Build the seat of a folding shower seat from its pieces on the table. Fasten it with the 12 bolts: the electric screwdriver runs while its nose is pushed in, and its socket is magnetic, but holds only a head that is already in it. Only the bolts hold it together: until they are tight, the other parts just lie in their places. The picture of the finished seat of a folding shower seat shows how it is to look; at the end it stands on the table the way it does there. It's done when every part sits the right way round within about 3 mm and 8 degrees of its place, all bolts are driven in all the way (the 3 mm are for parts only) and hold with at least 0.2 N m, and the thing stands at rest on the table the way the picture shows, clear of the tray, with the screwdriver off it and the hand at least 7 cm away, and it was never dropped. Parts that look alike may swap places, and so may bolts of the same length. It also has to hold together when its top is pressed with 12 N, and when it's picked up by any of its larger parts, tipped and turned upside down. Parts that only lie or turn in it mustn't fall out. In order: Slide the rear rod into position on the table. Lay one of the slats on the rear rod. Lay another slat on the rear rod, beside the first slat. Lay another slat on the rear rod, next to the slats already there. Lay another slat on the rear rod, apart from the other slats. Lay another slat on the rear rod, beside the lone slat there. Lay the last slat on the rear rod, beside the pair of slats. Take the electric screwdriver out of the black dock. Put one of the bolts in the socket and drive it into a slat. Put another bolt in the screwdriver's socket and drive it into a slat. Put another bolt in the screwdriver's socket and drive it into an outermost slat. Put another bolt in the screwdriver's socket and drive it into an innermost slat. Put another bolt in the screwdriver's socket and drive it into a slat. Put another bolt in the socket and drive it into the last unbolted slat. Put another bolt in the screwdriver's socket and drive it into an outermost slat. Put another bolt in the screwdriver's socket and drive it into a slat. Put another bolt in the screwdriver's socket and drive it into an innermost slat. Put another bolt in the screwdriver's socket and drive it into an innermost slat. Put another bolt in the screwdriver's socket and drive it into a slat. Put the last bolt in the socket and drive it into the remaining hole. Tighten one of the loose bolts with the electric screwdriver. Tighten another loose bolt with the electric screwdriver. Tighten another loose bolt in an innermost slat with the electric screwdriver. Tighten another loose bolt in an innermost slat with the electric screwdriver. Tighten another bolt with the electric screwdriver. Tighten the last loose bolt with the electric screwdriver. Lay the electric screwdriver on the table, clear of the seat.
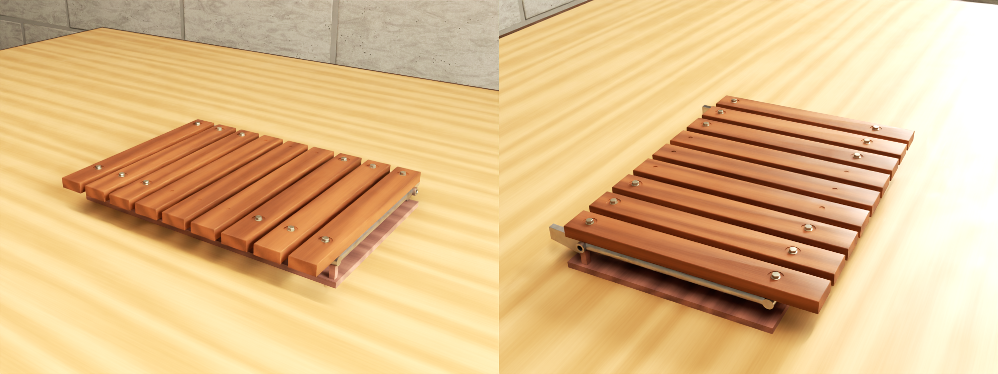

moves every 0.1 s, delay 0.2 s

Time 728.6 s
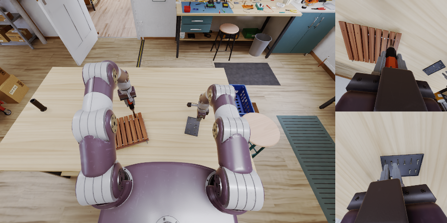C556 R555724380500600499487499401008e552610339 L440685386500600499595501531031e445581335

R489518500501501500500 L500499498
R493515499501501500500 L501499497
R496511499
R499508500 L502499498
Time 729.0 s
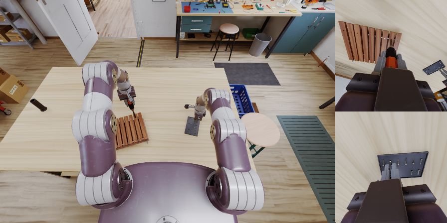C556 R551730381500600499486499401008e550617339 L440685386500600499595500531031e445581335

R500506500
R501504499 L501499499
R501502499 L501499500
L500499500
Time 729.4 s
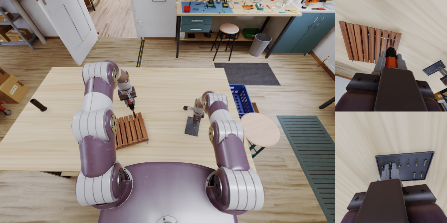C556 R551735381500600499485499401008e549622339 L441685386499600499595501531031e446580335

L499499500
L499498499
L499498499
L499499498
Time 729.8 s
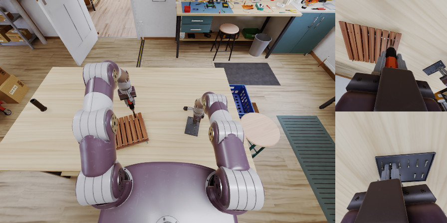C556 R551736381500600500485500401008e549622339 L440685386500600498595501531031e445581335

L500499497
hold
L501499499
hold
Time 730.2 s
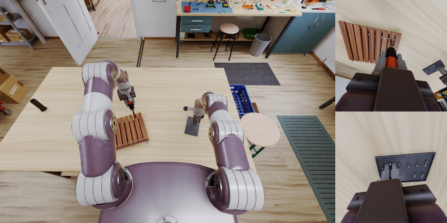C556 R551736381500600500485500401008e549622339 L440685386500600499595500531031e445581335

L501500499
L501501499
L500502498
hold
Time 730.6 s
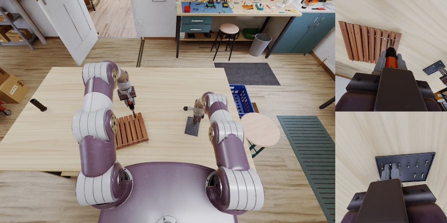C556 R551736381500600500485500401008e549622339 L440685386500600499595501531031e445581335

hold
L500502499
hold
hold
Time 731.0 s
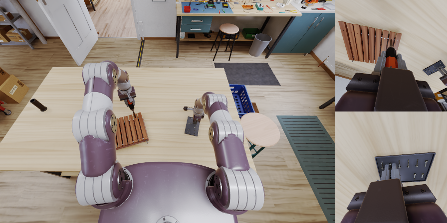C556 R551736381500600500485500401008e549622339 L440686386500600499595500531031e445581335

hold
hold
hold
hold
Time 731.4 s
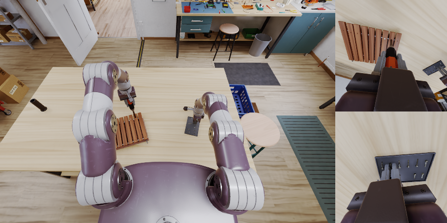C556 R551736381500600500485500401008e549622339 L440686386500600499595500531031e445581335

L501502498
hold
hold
L500503499
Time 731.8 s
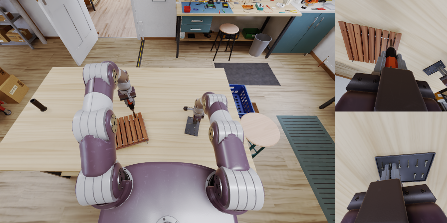C556 R551736381500600500485500401008e549622339 L440686386500600499595501531031e445581335

hold
hold
L501502498
hold
